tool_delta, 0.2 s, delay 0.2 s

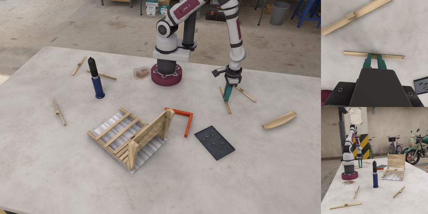R 316 747 821, -1 100 1, 3 1 -100, 17. Camera 765, 0 70 71, 100 1 0

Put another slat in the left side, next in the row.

R499499482500500500496
